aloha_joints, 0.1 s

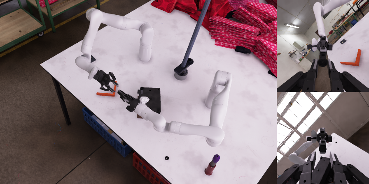R joints -27 62 -27 88 -65 78 98, 578 -129 238, 0 100 -1, 71 -1 -71, 37. L joints -27 96 -87 88 1 29 141, 579 -51 239, 0 -100 0, -71 0 -71, 24. Camera 1298 722 1573, -47 -42 -78, -69 72 3
[-0.477, 1.676, -1.522, 1.544, 0.016, 0.500, 2.458, 0.28, -0.476, 1.090, -0.467, 1.539, -1.133, 1.362, 1.702, 0.44]

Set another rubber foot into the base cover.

[-0.523, 1.610, -1.485, 1.581, 0.007, 0.499, 2.401, 0.21, -0.538, 1.022, -0.421, 1.602, -1.126, 1.349, 1.721, 0.47]
